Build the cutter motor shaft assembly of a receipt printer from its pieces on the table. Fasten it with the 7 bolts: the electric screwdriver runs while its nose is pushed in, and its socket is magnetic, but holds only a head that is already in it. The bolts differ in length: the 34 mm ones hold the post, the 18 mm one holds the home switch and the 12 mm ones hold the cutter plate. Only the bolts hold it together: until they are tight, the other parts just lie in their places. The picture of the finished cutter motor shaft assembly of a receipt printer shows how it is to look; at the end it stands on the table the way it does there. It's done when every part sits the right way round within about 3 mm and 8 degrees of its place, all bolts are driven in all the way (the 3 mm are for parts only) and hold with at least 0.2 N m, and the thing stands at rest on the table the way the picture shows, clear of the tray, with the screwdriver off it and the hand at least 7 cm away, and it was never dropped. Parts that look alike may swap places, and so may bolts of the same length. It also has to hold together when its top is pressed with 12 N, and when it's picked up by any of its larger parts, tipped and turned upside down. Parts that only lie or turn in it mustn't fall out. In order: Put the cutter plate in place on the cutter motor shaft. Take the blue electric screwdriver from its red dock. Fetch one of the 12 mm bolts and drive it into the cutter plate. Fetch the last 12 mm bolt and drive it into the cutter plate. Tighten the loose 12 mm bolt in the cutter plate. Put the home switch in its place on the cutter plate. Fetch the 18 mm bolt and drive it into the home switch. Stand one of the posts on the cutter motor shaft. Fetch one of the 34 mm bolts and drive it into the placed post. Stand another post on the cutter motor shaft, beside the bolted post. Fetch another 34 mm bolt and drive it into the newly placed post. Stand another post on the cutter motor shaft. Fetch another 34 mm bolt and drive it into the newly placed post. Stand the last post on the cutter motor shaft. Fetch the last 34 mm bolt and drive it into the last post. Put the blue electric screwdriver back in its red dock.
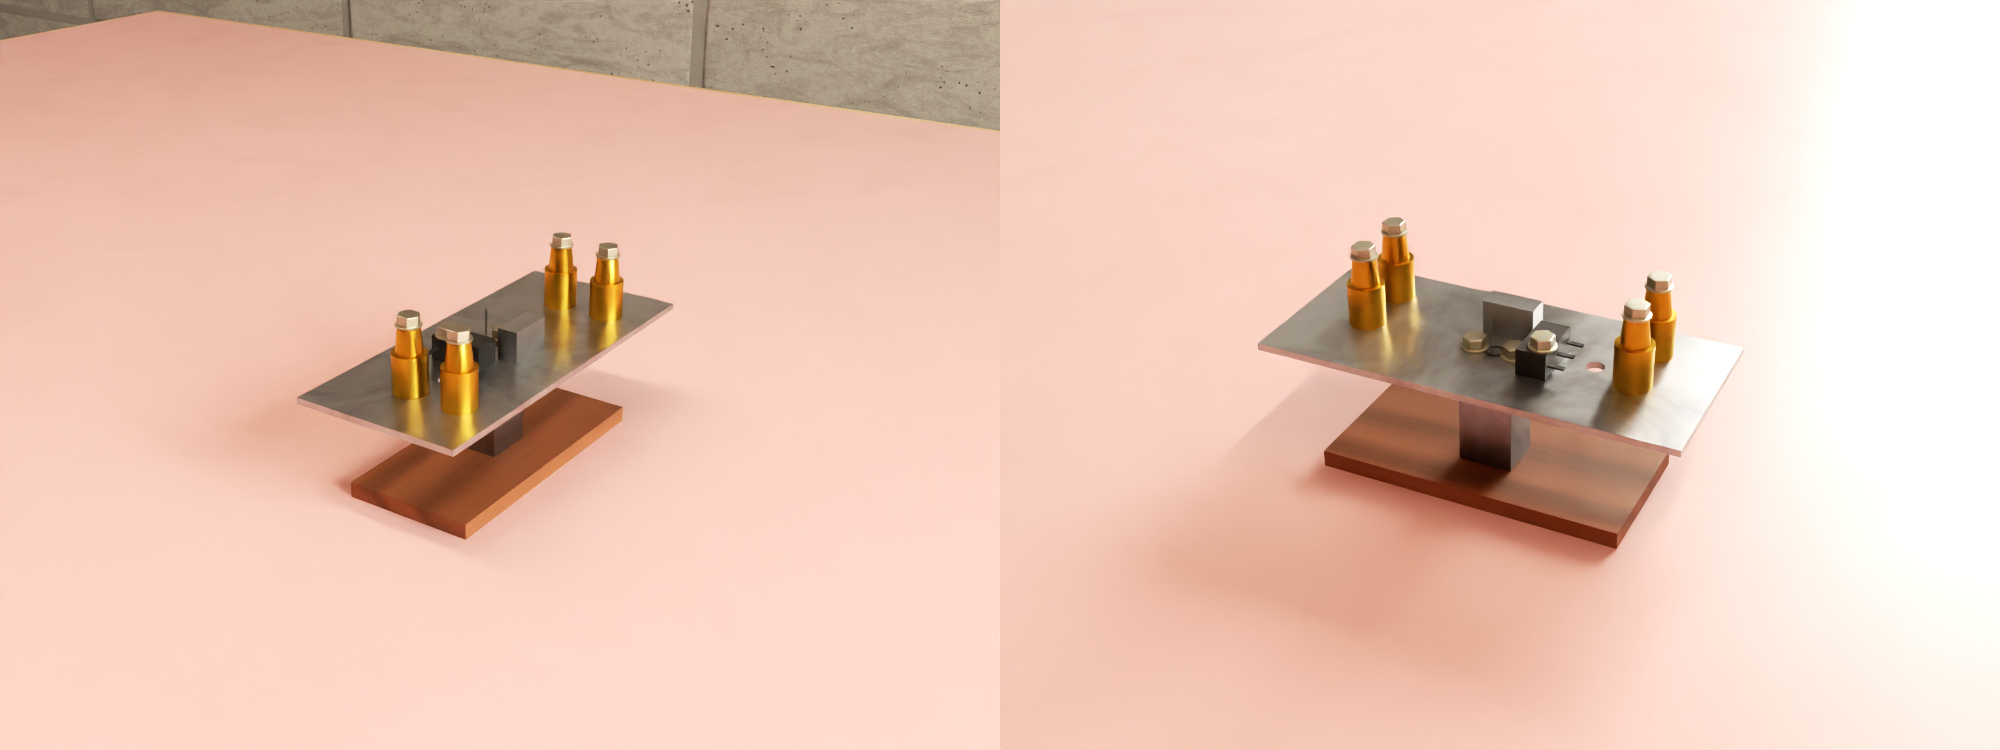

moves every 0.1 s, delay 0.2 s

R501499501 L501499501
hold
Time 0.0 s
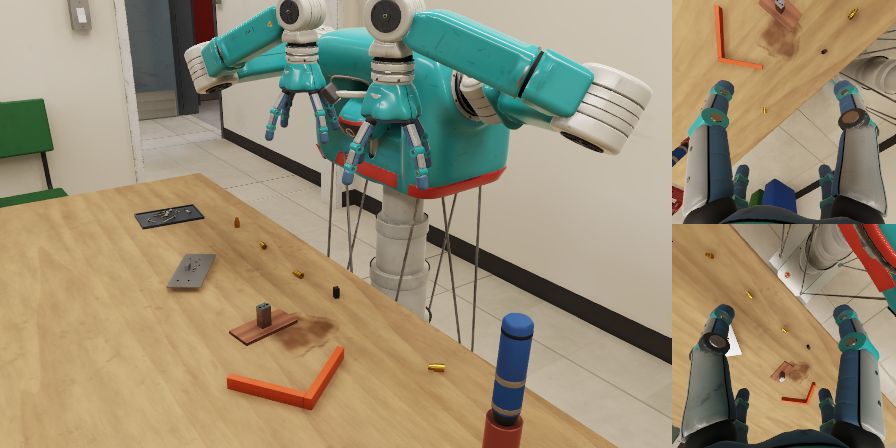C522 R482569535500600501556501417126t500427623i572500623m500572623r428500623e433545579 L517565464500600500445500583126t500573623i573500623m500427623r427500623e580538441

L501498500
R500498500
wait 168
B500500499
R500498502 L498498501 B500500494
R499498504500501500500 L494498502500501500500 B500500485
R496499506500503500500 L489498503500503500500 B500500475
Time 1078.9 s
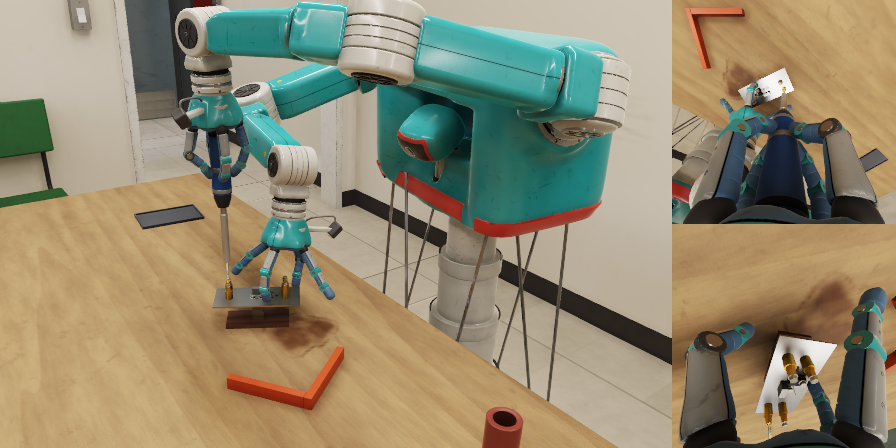C522 R474626484491598481457479412085t500451623i592500612m500550623r404500608e456565563 L451573482502600502409503460022t500515620i518500621m500480622r483500622e510518440

L501500501i462506467m499535474r539506464
L501501501i462506467m499535473r539506464
L501501500i462506467m499535473r539506464
L501501500i462506467m499535473r539506464
L501502501i462506467m499535474r539506464
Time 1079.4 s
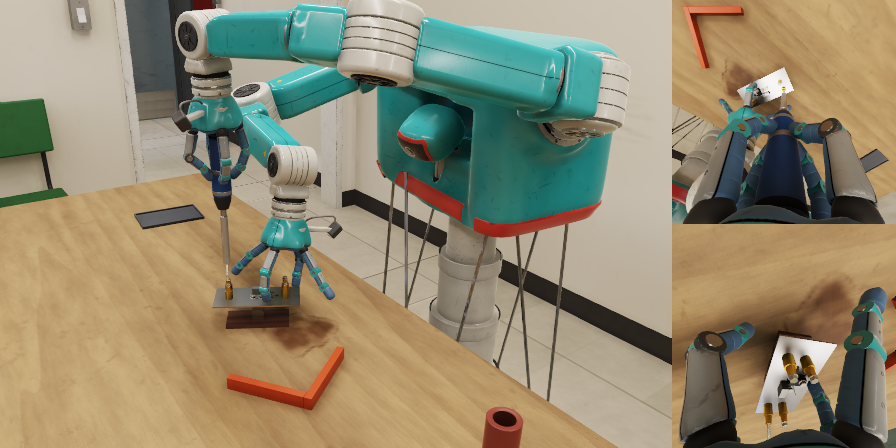C522 R474626484491598481457479412085t500451623i592500612m500550623r404500608e456565563 L451574482502600502409503460022t500515620i518500621m500480622r483500622e510518440

L501503501i462506467m499535474r539506464
L501503500i462506467m499535473r539506464
L502503500i462506467m499535473r539506464
L502502500i462506468m499535474r539506464
L502502500i462506468m499535474r539506464
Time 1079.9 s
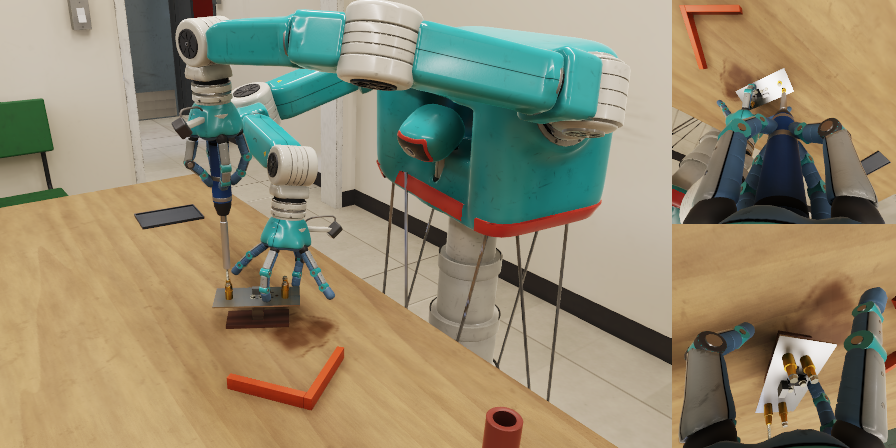C522 R474626484491598481457479412085t500451623i592500612m500550623r404500608e456565563 L451576482502600502409503460022t500515620i518500621m500480622r483500622e510519440

L502503500i462506467m499535474r539506464
L502502500i462506467m499535473r539506464
L501500500i462506467m499535474r539506464
L501500500i462506467m499535474r539506464
Li462506468m499535474r539506464
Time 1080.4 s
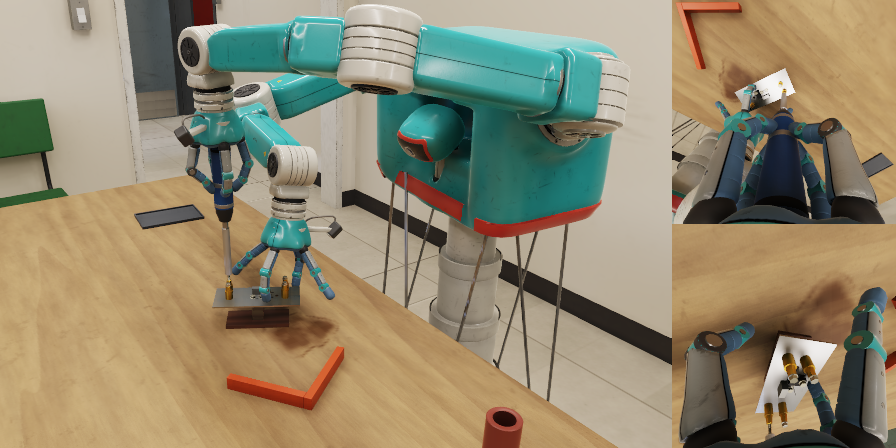C522 R474626484491598481457479412085t500451623i592500612m500550623r404500608e456565563 L452579482502600502409503460022t500515620i518500621m500480622r483500622e510521439

L501499501i462506468m499535474r539506464
L501499501i462506468m499535474r539506464
L501499501i462506467m499535474r539506464
L501499500i462506467m499535474r539506464
L501500500i462506467m499535474r539506464
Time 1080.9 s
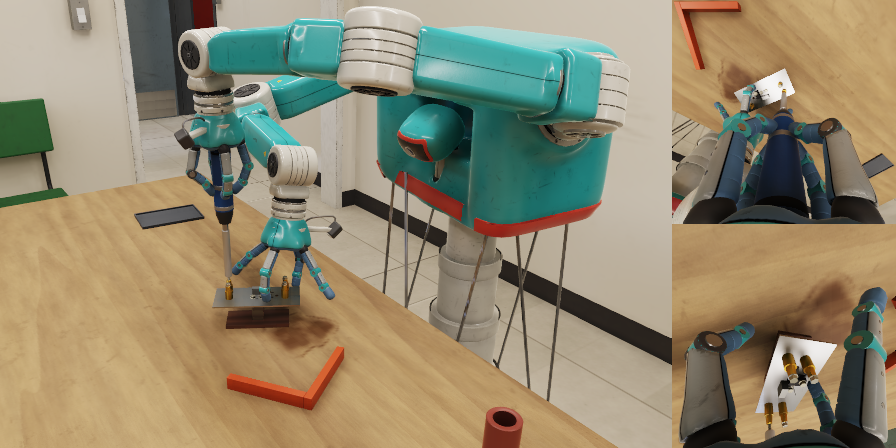C522 R474626484491598481457479412085t500451623i592500612m500550623r404500608e456565563 L452580482502600502409503460022t500515620i518500621m500480622r483500622e510521439

L501498500i462506468m499535474r539506464
Li462506468m499535474r539506464
Li462506468m499535474r539506464
Li462506467m499535474r539506464
Li462506467m499535474r539506464
Li462506468m499535474r539506464
Li462506468m499535474r539506464
Li462507468m499535474r539506464
Li462507468m499535474r539506464
Li462507468m499535474r539506464
Li462507468m499535474r539506464
Li462507468m499535474r539506464
Li462507468m499535474r539506464
Li462507468m499535474r539506464
Li462507468m499535474r539506464
Li462507468m499535474r539506464
Li462507468m499535474r539506464
Li462507468m499535474r539506464
Li462507468m499535474r539506464
Li462507468m499535474r539506464
Li462507468m499535474r539506464
Li462507468m499535474r539506464
Li462507468m499535474r540506464
Li462507468m499535474r540506464
Li462507468m499535474r539506464
Li462507468m499535474r539506464
Li462507468m499535474r539506464
Li462507468m499535474r540506464
Li462507468m499535474r540506464
Li462507468m499535474r540506464
Li462507468m499535474r539506464
Li462507468m499535474r539506464
Li462507468m499535474r540506464
Li462507468m499535474r540506464
Li462507468m499535474r540506464
Li462507468m499535474r540506464
Li462507468m499535474r540506464
Li462507468m499535474r540506464
Li462507468m499535474r540506464
Li462507468m499535474r540506464
Li462507468m499535474r540506464
Li462507468m499535474r540506464
Li462507468m499535474r540506464
Li462507468m499535474r540506464
Li462507468m499535474r540506464
Li462507468m499535474r540506464
Li462507468m499535474r540506464
Li462507468m499535474r540506464
Li462507468m499535474r540506464
Li462507468m499535474r540506464
Li462507468m499535474r540506464
Li462507468m499535474r540506464
Li462507468m499535474r540506464
Li462507468m499535474r540506464
Li462507468m499535474r540506464
L501497501i462507468m499535474r540506464
L501496501i462507468m499535474r540506464
L501495501i462507468m499535474r540506464
L502495502i462507468m499535474r540506464
Li462507468m499535474r540506464
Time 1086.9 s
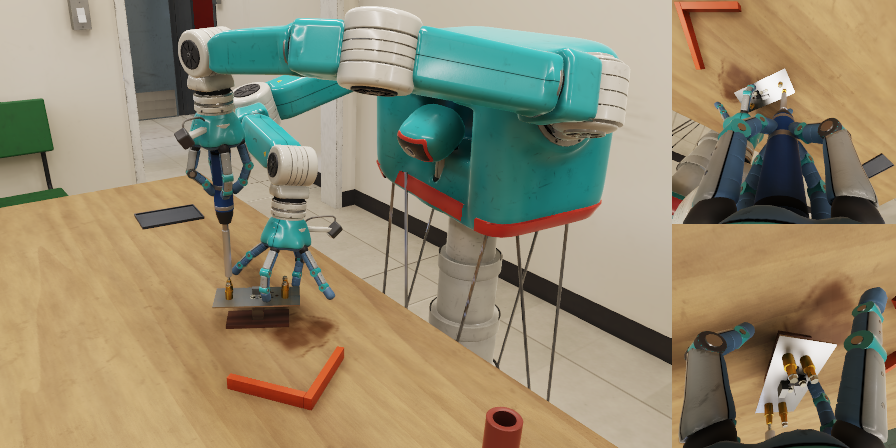C522 R474626484491598481457479412085t500451623i592500612m500550623r404500608e456565563 L452580482502600502409503460022t500515620i518500621m500480622r483500622e510521439

L501498502i462507468m499535474r540506464
L501499501i462507468m499535474r540506464
L501500500i462507468m499535474r540506464
L501500500i462507468m499535474r540506464
L501500500i462507468m499535474r540506464
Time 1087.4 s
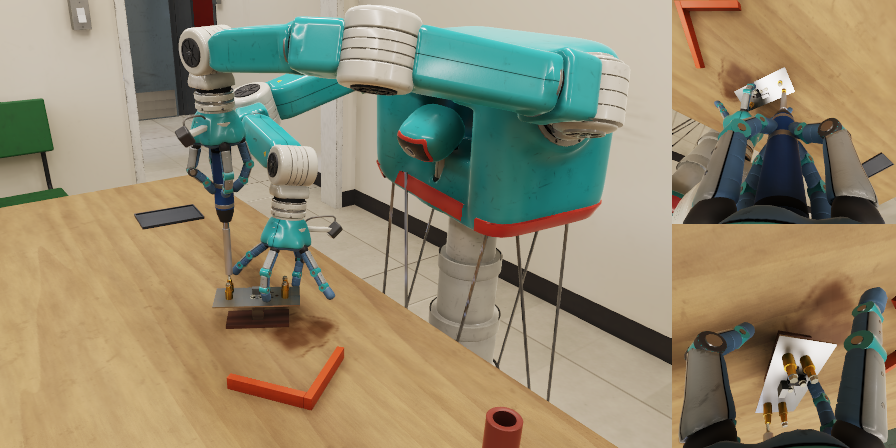C522 R474626484491598481457479412085t500451623i592500612m500550623r404500608e456565563 L452579483502600502409503460022t500515620i518500621m500480622r483500622e510521439

L501500500i462507468m499535474r540506464
L501498500i462507468m499535474r540506464
Li462507468m499535474r540506464
Li462507468m499535474r540506464
Li462507468m499535474r540506464
Li462507468m499535474r540506464
Li462507468m499535474r540506464
Li462507468m499535474r540506464
Li462507468m499535474r540506464
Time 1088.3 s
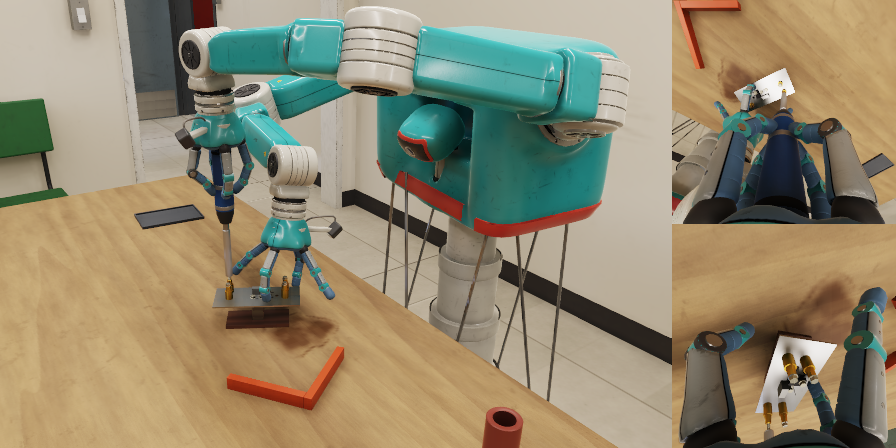C522 R474626484491598481457479412085t500451623i592500612m500550623r404500608e456565563 L452580482502600502409503460022t500515620i518500621m500480622r483500622e510521439

Li462507468m499535474r540506464
Li462507468m499535474r540506464
Li462507468m499535474r540506464
Li462507468m499535474r540506464
Li462507468m499535474r540506464
Li463507468m499535474r540506464
Li463507468m499535474r540506464
Li462507468m499535474r540506464
Li462507468m499535474r540506464
Li462507468m499535474r540506464
Li463507468m499535474r540506464
Li463507468m499535474r540506464
Li463507468m499535474r540506464
Li462507468m499535474r540506464
Li462507468m499535474r540506464
Li463507468m499535474r540506464
Li463507468m499535474r540506464
Li463507468m499535474r540506464
Li463507468m499535474r540506464
Li463507468m499535474r540506464
Li463507468m499535474r540506464
Li463507468m499535474r540506464
Li463507468m499535474r540506464
Li463507467m499535473r540506463
Li463507467m499535473r540506463
Li463507468m499535474r540506464
Li463507468m499535474r540506464
Li463507468m499535474r540506464
Li463507468m499535474r540506464
Li463507468m499535474r540506464
Li463507468m499535474r540506464
Li463507468m499535474r540506464
Li463507467m499535473r540506463
Li463507468m499535474r540506464
Li463507468m499535474r540506464
Li463507468m499535474r540506464
Li463507468m499535474r540506464
Li463507468m499535474r540506464
Li463507468m499535474r540506464
Li463507468m499535474r540506464
Li463507468m499535474r540506464
L501497500i463507468m499535474r540506464
L501495500i463507468m499535474r540506464
Li463507467m499535473r540506463
L501496500i463507467m499535473r540506463
Li463507467m499535473r540506463
L501498500i463507468m499535474r540506464
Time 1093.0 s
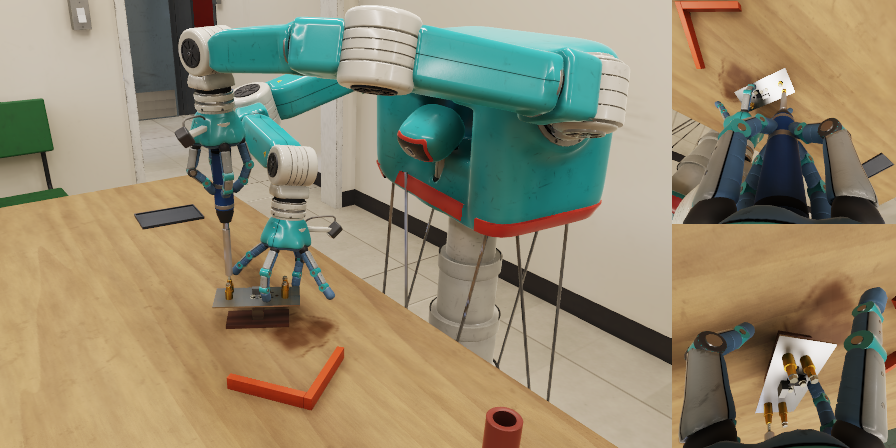C522 R474626484491598481457479412085t500451623i592500612m500550623r404500608e456565563 L452579482502600502409503460022t500515620i518500621m500480622r483500622e510521439

L501499500i463507468m499535474r540506464
L501500500i463507468m499535474r540506464
L501500501i463507467m499535473r540506463
L502500501i463507467m499535473r540506463
Li463507467m499535473r540506463
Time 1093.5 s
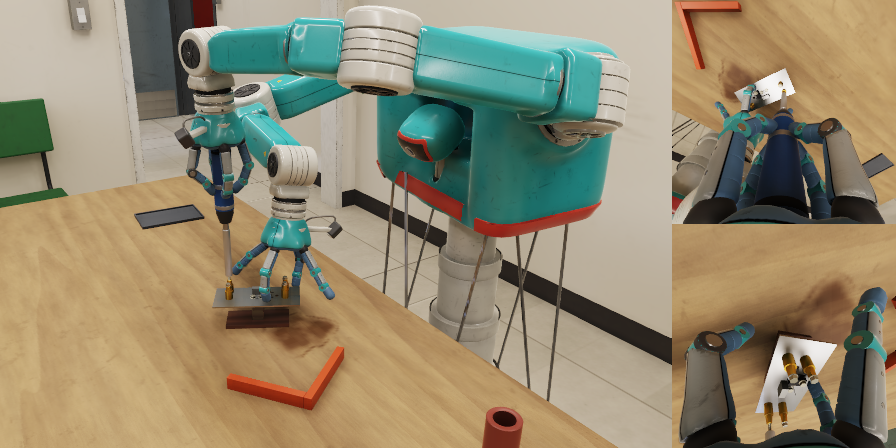C522 R474626484491598481457479412085t500451623i592500612m500550623r404500608e456565563 L452580482502600502409503460022t500515620i518500621m500480622r483500622e510521439

L501498500i463507468m499535474r540506464
Li463507468m499535474r540506464
Li463507468m499535474r540506464
L501498501i463507468m499535474r540506464
Li463507468m499535474r540506464
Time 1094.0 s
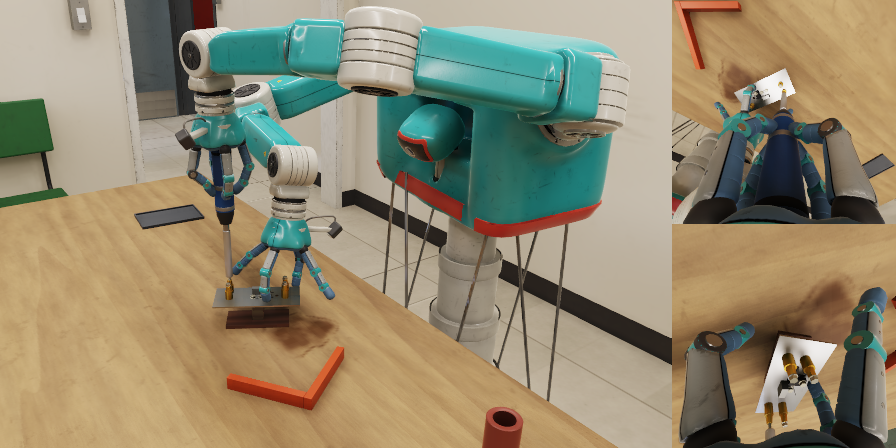C522 R474626484491598481457479412085t500451623i592500612m500550623r404500608e456565563 L452580482502600502409503460022t500515620i518500621m500480622r483500622e510521439

Li463507468m499535474r540506464
Li463507468m499535474r540506464
Li463507468m499535474r540506464
Li463507468m499535474r540506464
Li463507468m499535474r540506464
Li463507468m499535474r540506464
L501499501i463507468m499535474r540506464
L501501501i463507468m499535474r540506464
L501503500i463507468m499535474r540506464
L501504500t500475483i463507468m499535474r540506464
Li463507468m499535474r540506464
L501503500i463507468m499535474r540506464
L501504500i463507468m499535474r540506464
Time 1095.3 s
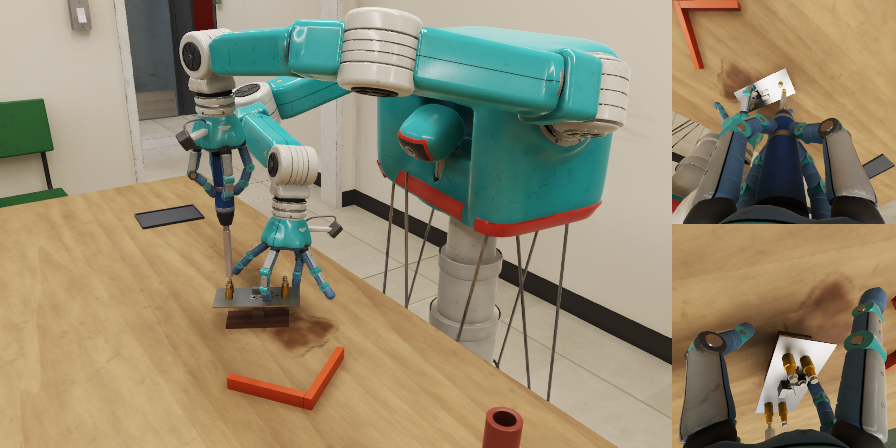C522 R474626484491598481457479412085t500451623i592500612m500550623r404500608e456565563 L452581482502600502409502460022t500515620i518500621m500480622r483500622e510522439

Li463507468m499535474r540506464
Li463507468m499535474r540506464
L501504500i463507468m499535474r540506464
Li463507468m499535474r540506464
Li463507468m499535474r540506464
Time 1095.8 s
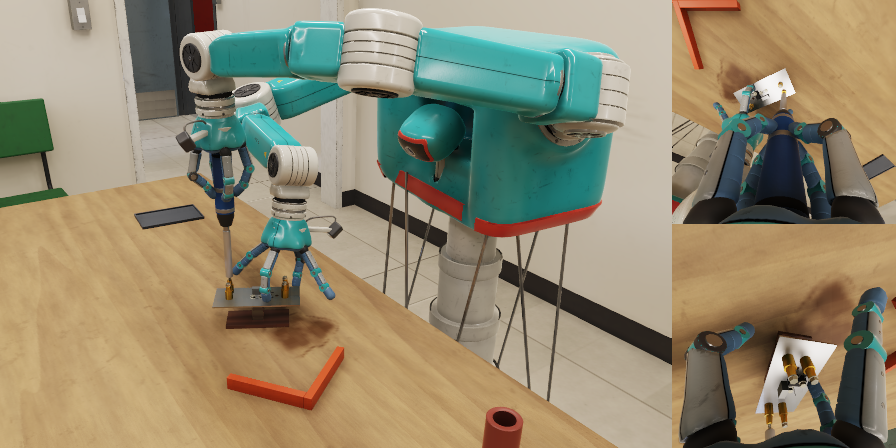C522 R474626484491598481457479412085t500451623i592500612m500550623r404500608e456565563 L452581482502600502409502460022t500515620i518500621m500480622r483500622e510522439

L501504501i463507468m499535474r540506464
Li463507468m499535474r540506464
Li463507468m499535473r539506464
Li463507468m499535473r539506464
Li463507468m499535473r539506464
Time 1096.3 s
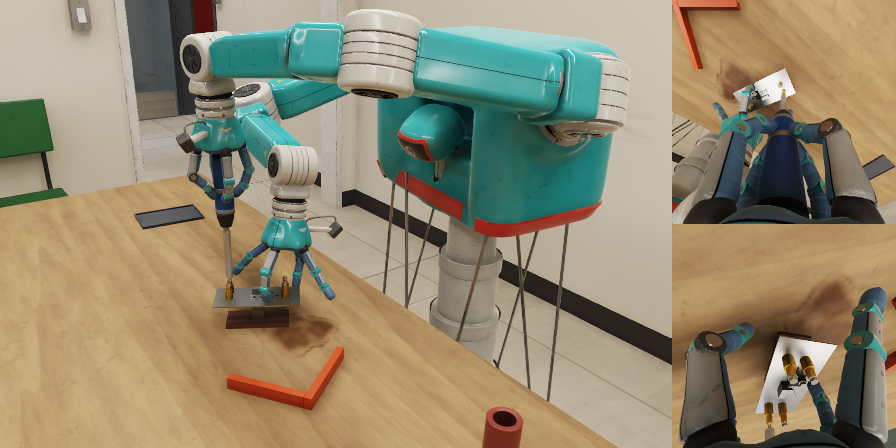C522 R474626484491598481457479412085t500451623i592500612m500550623r404500608e456565563 L452581482502600502409502460022t500515620i519500621m500480622r483500622e510522439

Lt500476483i463507468m499535474r539506464
Li463507468m499535474r539506464
Li463507468m499535474r539506464
L501505500t500475482i463507468m499535473r539506464
L501508500i463507468m499535473r539506464
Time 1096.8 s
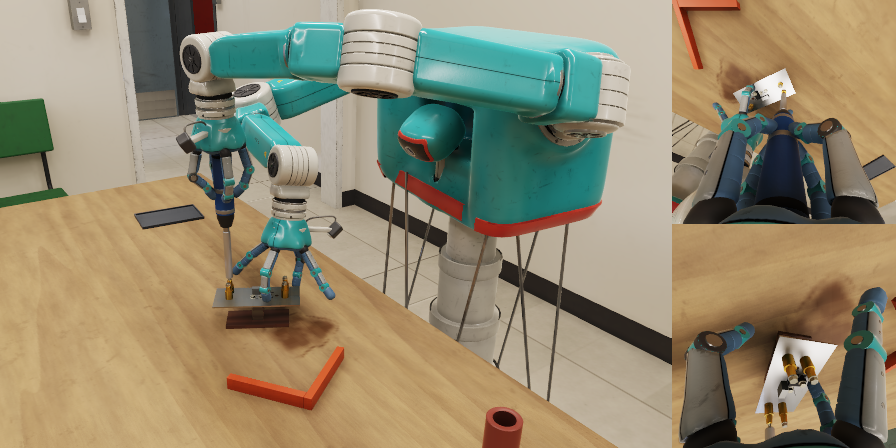C522 R474626484491598481457479412085t500451623i592500612m500550623r404500608e456565563 L452581482502600502409502460022t500515620i518500621m500480622r483500622e510522439

L501510500i463507468m499535473r539506464
L501512500t500476484i463507469m499535474r539507465
L501514500t500476483m500539469r538500467
L501515500
L501515500
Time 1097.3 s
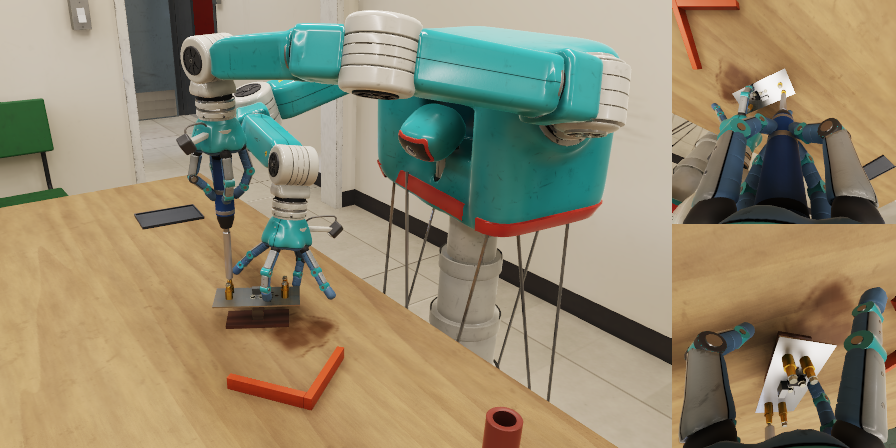C522 R474626484491598480457478412085t500451623i592500612m500550623r404500608e456565563 L452582482501600502409502459022t500515620i519500621m500480621r483500622e510522439

L501516500i462500470
hold
L501516499
hold
L501516499
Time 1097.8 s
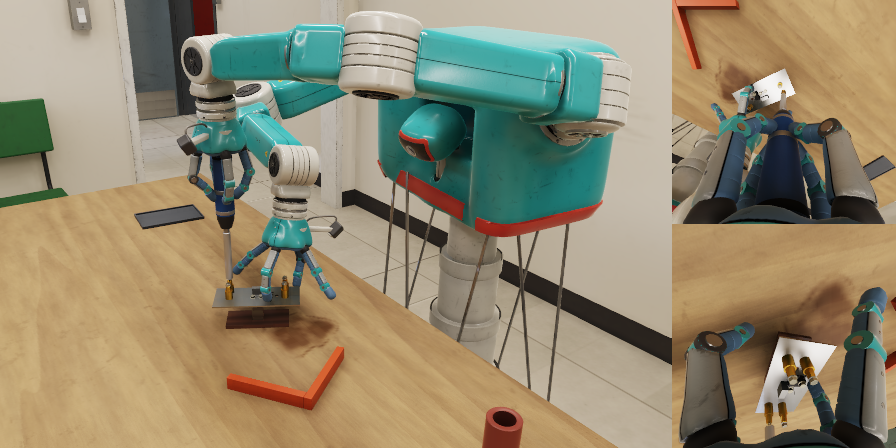C522 R474626484491598480457478412085t500451623i592500612m500550623r404500608e456565563 L452582482501600502409502459021t500515620i519500621m500480621r483500622e510523439

L501517500
hold
hold
hold
hold
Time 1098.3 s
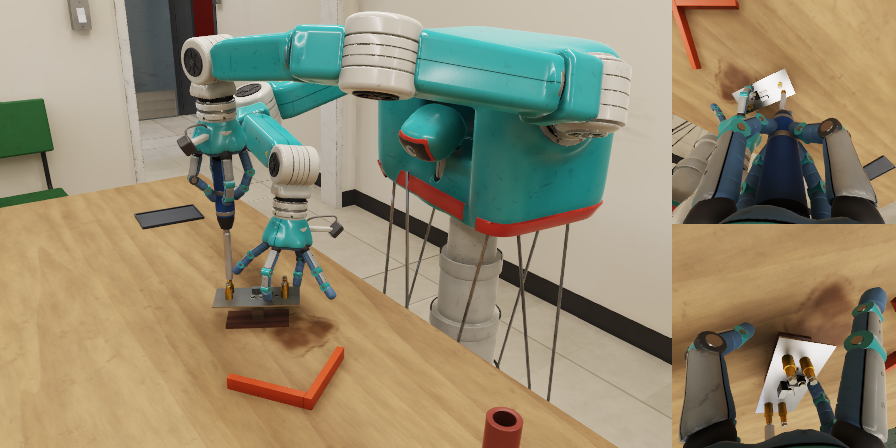C522 R474626484491598480457478412085t500451623i592500612m500550623r404500608e456565563 L452583482501600502409502459021t500515620i519500621m500480621r483500622e510523439

hold
hold
L501516499
L501517499
hold
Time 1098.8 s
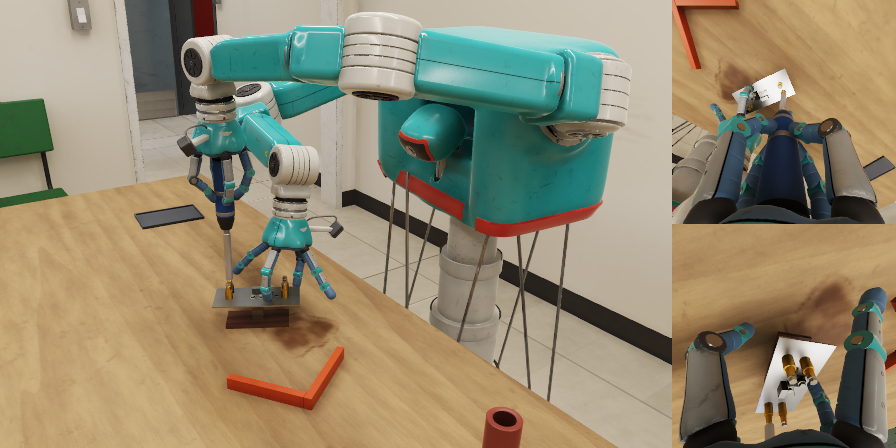C522 R474626484491598480457478412085t500451623i592500612m500550623r404500608e456565563 L452583482501600502409502459021t500515620i519500621m500480621r483500622e510523439

hold
hold
hold
hold
hold
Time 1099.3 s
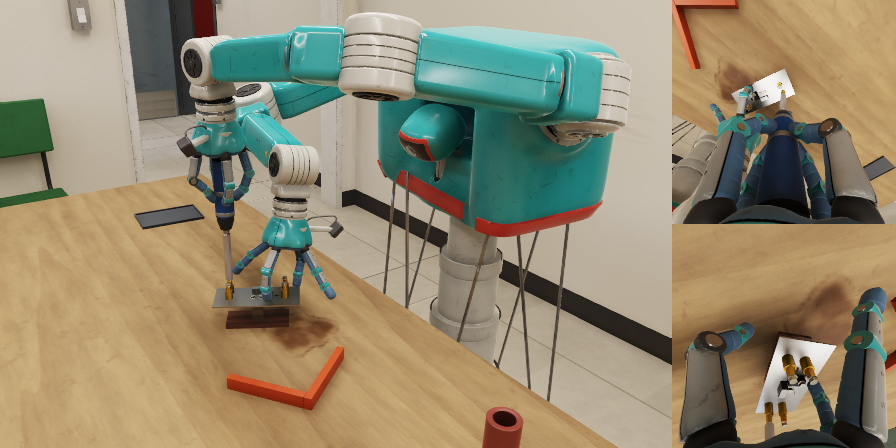C522 R474626484491598480457478412085t500451623i592500612m500550623r404500608e456565563 L452583482501600502409502459022t500515620i519500621m500480621r483500622e510523439

L501517500500500499500
hold
hold
L502517499
hold
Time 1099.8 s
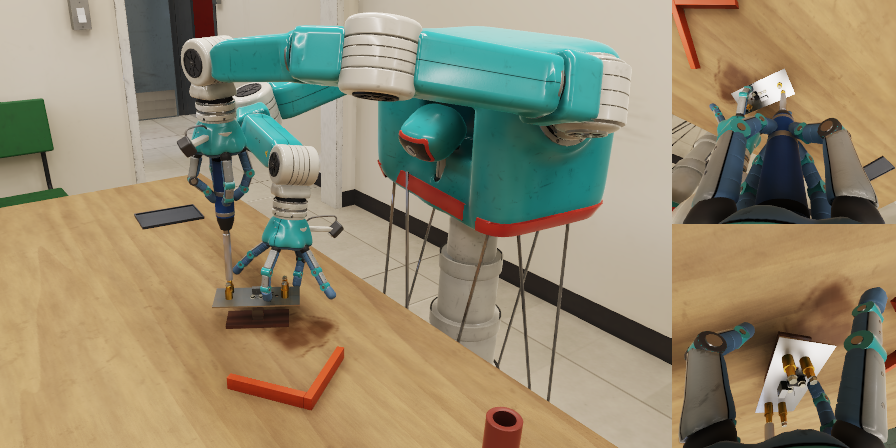C522 R474626484491598480457478412085t500451623i592500612m500550623r404500608e456565563 L452583482501600502409502459022t500515620i519500621m500480621r483500622e509523439

hold
L501516499e498516496
L501509499
L501500499
L501498500
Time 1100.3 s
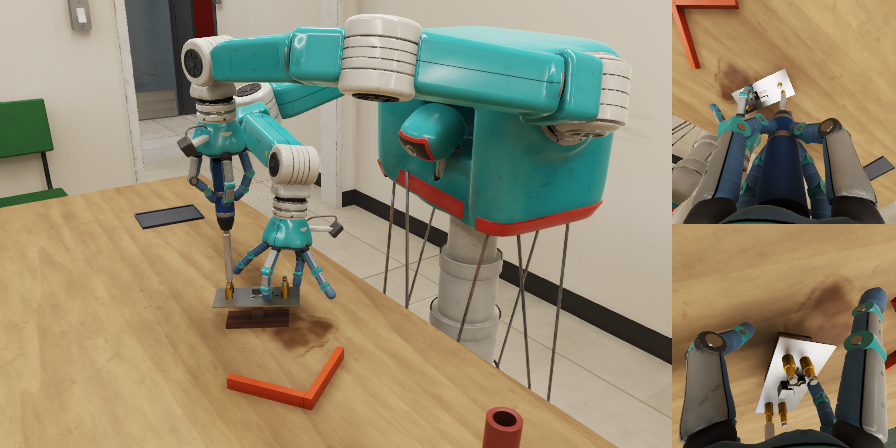C522 R474626484491598481457479412085t500451623i592500612m500550623r404500608e456564563 L452583482501600502409502459022t500515620i519500621m500480621r483500622e509524438

Li462500469m500539468
L502507500
L502516500
L501516500
hold
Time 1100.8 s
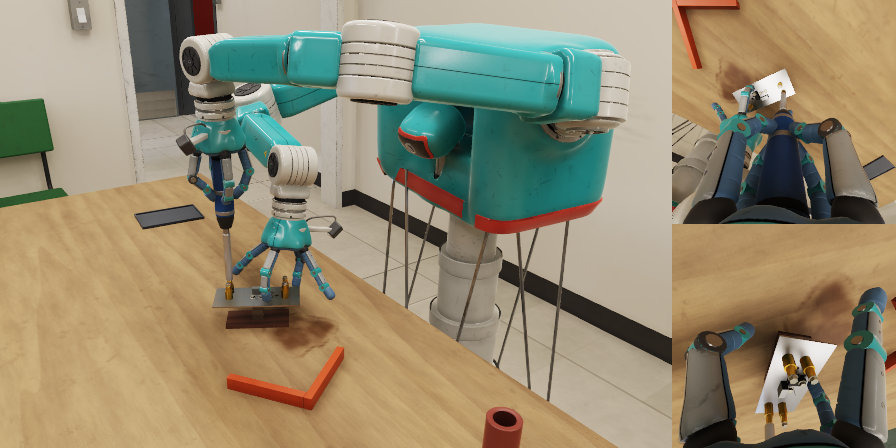C522 R474626484491598481457479412085t500451623i592500612m500550623r404500608e456564563 L452583482502600502409502459022t500515620i519500621m500480622r483500622e509525438

L501509500
L502502499
L502500499
L502500500
hold
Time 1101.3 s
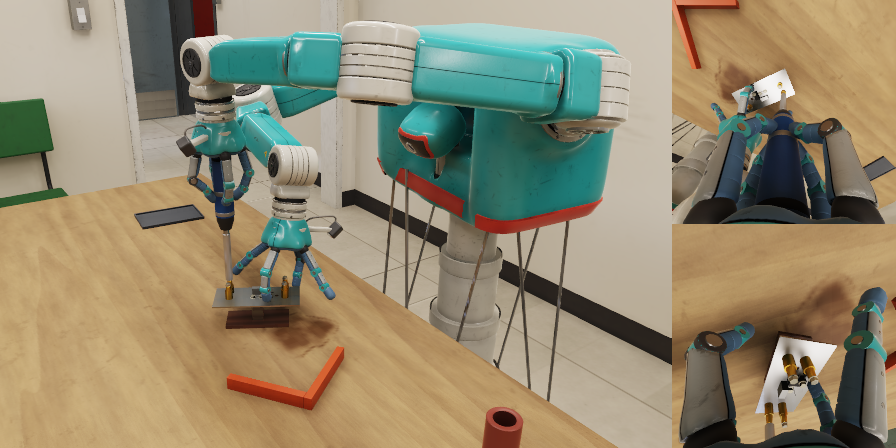C522 R474626484491598481457479412085t500451623i592500612m500550623r404500608e456564563 L452583482502600502409502459022t500515620i519500621m500480622r483500622e509525438

hold
hold
hold
hold
hold
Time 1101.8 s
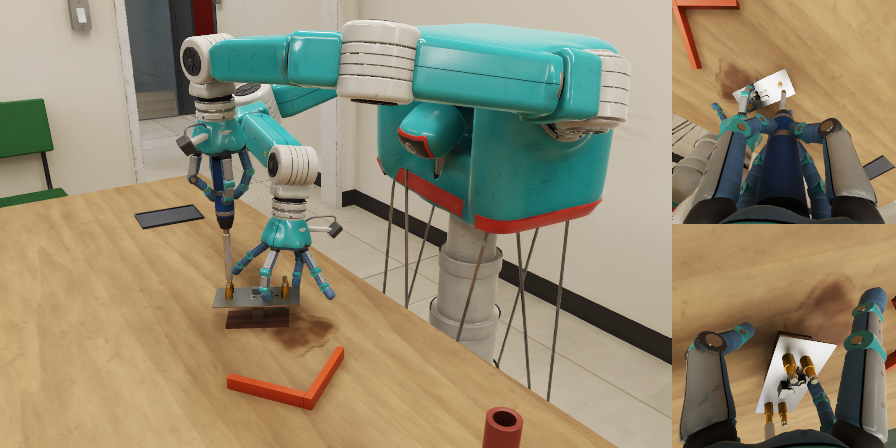C522 R474626484491598481457479412085t500451623i592500612m500550623r404500608e456564563 L452582482502600502409502459022t500515620i519500621m500480622r483500622e509524438

hold
hold
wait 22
L501501500
R500498498 L501499500
R501496496 L501497500
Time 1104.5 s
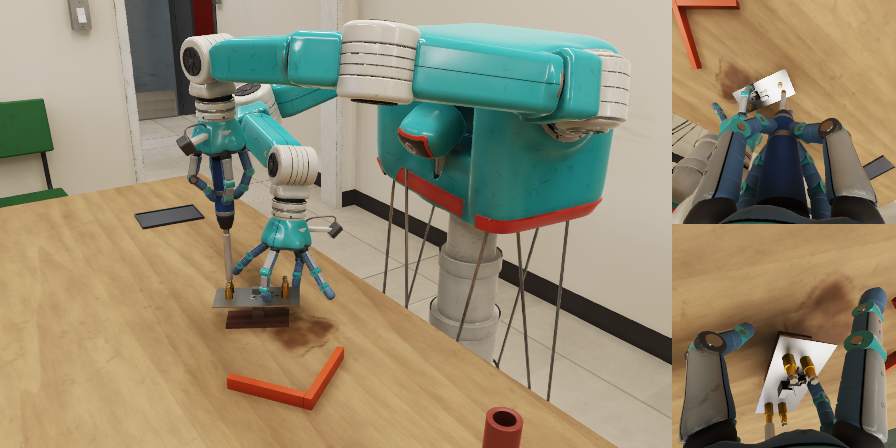C522 R474626484491598481457479412085t500451623i592500612m500550623r404500608e456564563 L452582482502600502409502459022t500515620i519500621m500480622r483500622e509524438

R501489497
R499483503499498500500
R493480515498491500500
R484484524496483501500
R472491523493477501500
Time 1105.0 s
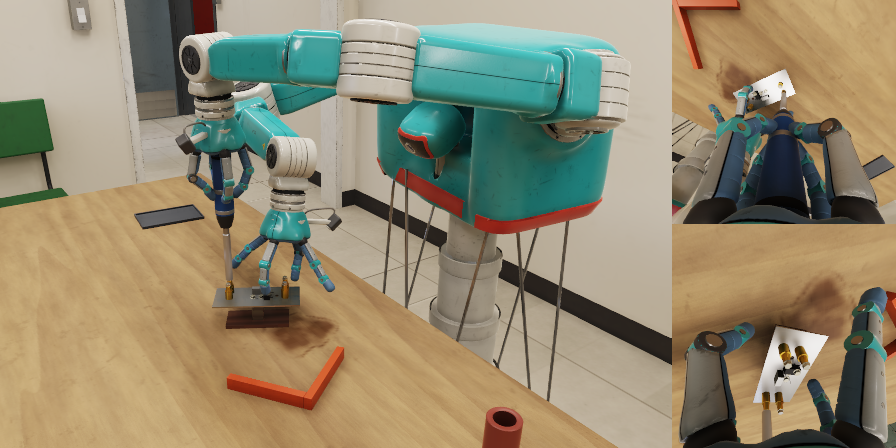C522 R473621484492597479460478411085t500451623i592500612m500550623r404500608e456562563 L452582482502600503409503459022t500515620i519500621m500480622r483500622e509524438

R467501516493476502500
R472511508495482502500 L501498500
R482517503497489501500
R491515500
R498510500
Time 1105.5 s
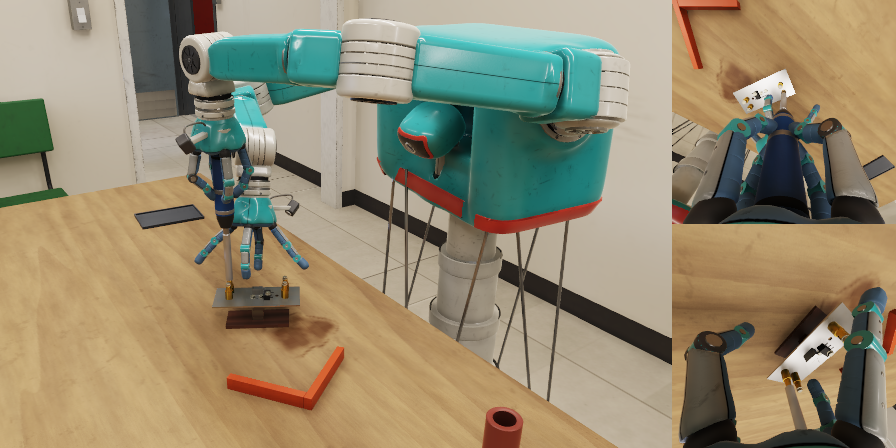C522 R459622492499595468494468406085t500451623i592500612m500550623r404500608e451559580 L452582482502600502409503459022t500515620i519500621m500480622r483500622e509524438

R501505500
hold
hold
hold
hold
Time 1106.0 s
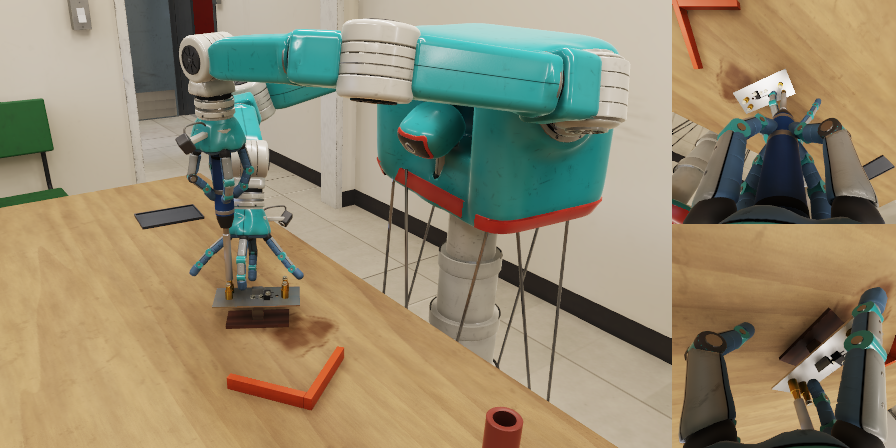C522 R458626492500594467496467406085t500451623i592500612m500550623r404500608e452562581 L452582482502600503409503459022t500515620i519500621m500480622r483500622e510524438

hold
hold
hold
hold
hold
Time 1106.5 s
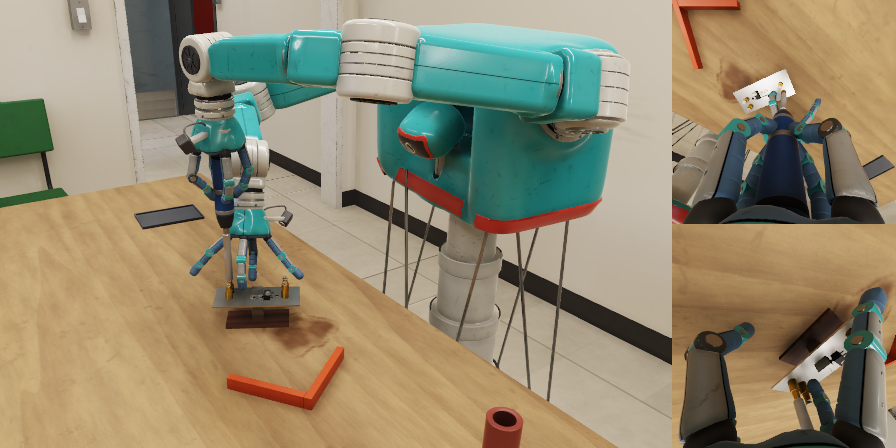C522 R458626492500594467496467406085t500451623i592500612m500550623r404500608e452562581 L452582482502600503409503459022t500515620i519500621m500480622r483500622e510524438

hold
hold
hold
hold
R501500500
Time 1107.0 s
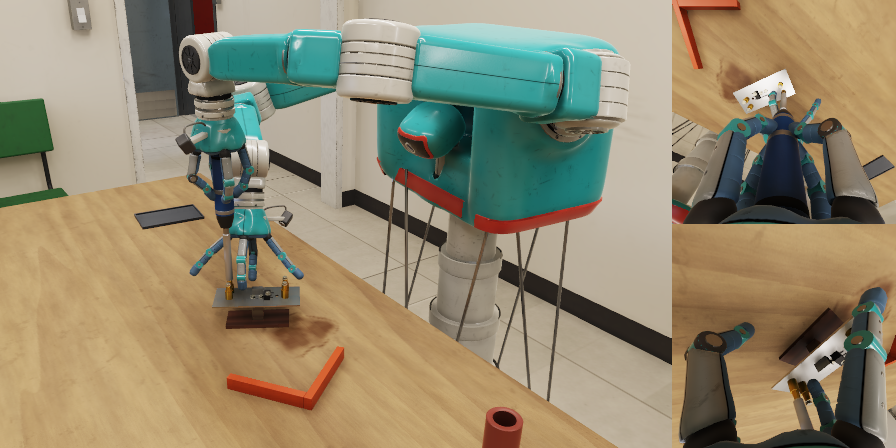C522 R458626492500594467496467406085t500451623i592500612m500550623r404500608e452562581 L452582482502600503409503459022t500515620i519500621m500480622r483500622e510524438

R501505501499499501500
R501509501
R502508501
R502505500
hold
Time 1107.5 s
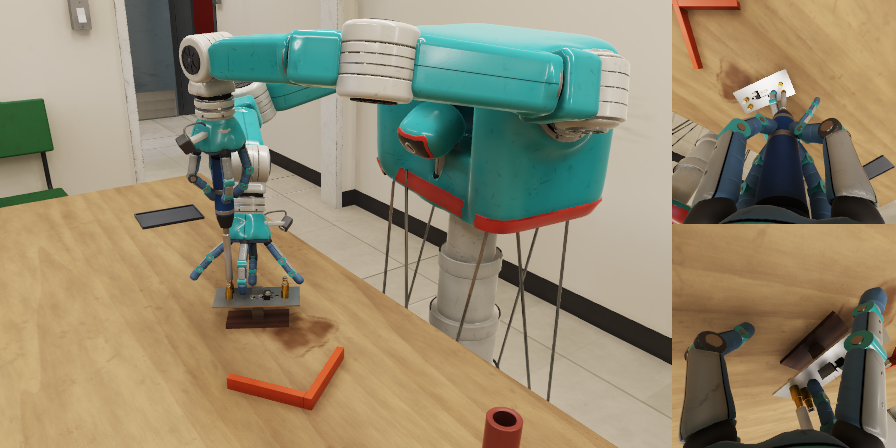C522 R458629492499594466497466406086t500451623i592500612m500550623r404500608e452563581 L452582482502600503409503459022t500515620i519500621m500480622r483500622e510524438

Rm500499501
hold
hold
hold
hold
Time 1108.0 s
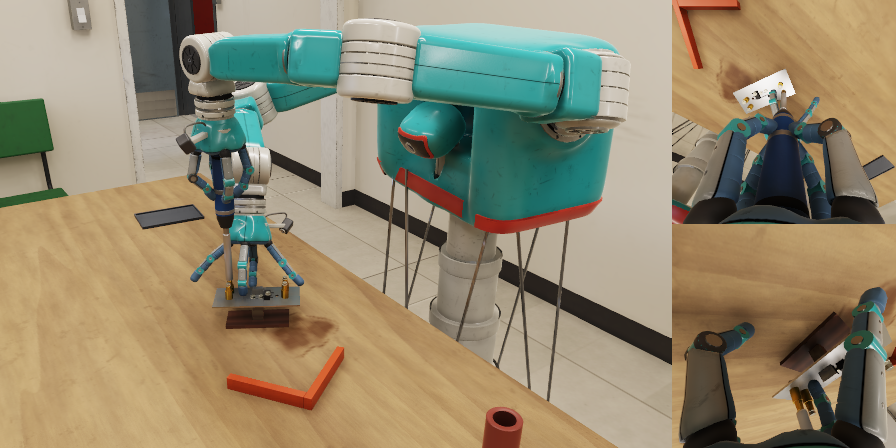C522 R458629492499594465497465406087t500451623i592500612m500551622r404500608e453564582 L452582482502600502409503459022t500515620i519500621m500480622r483500622e510524438

Rm500498501 L501496501
Rm500498502 L501493501
L501491500
L501489500t500476482r539500466
Rm500497501 L501490500
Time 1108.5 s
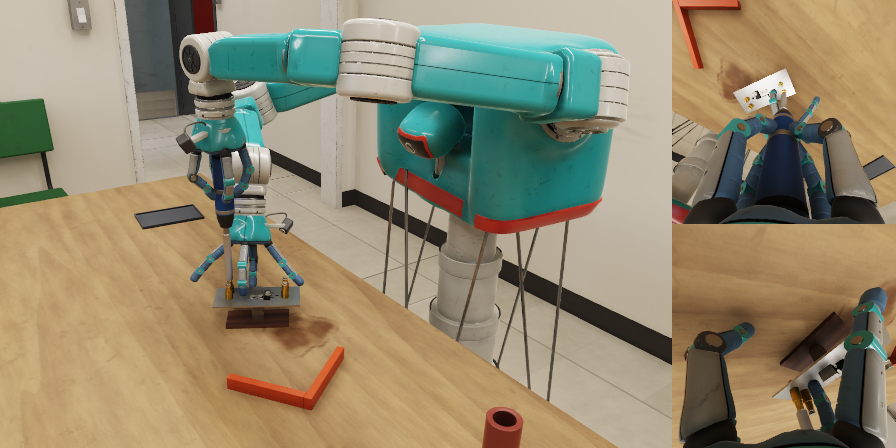C522 R458629492499594465497465406087t500451623i592500612m500551623r404500608e453564582 L452581482502600502409503459022t500515620i519500621m500480622r483500622e509524438

R501503500 L501493500
Rm500496501 L500493500
L500493500
Rm500496501 L500494500
L501495500
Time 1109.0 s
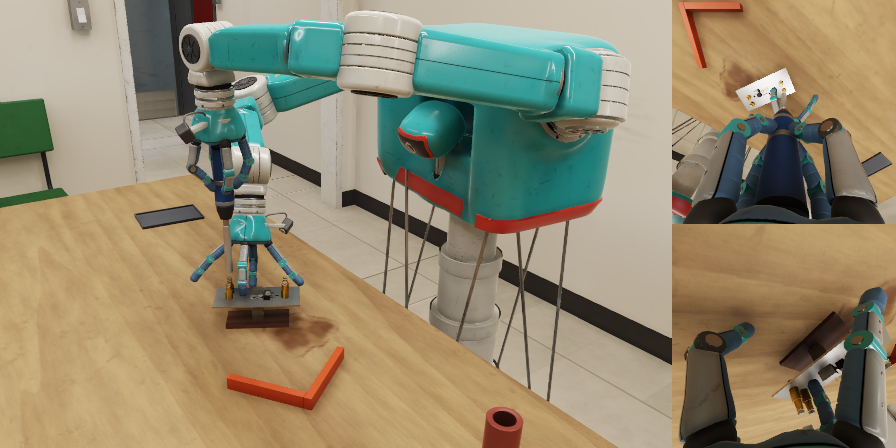C522 R458629492499593465497465407087t500451623i592500612m500551623r404500608e453564582 L452578482502600502409503459022t500515620i519500621m500480622r483500622e510522438

hold
hold
hold
Rm500495500
hold
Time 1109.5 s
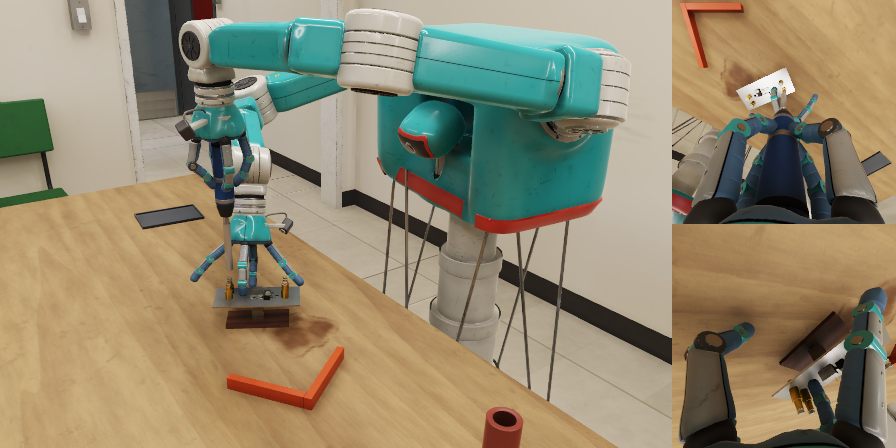C522 R458629492499593464497464407087t500451623i592500612m500551623r404500608e453564582 L452577482502600502409503459022t500515620i519500621m500480622r483500622e510521438

hold
L500497500
hold
hold
Rm500494501
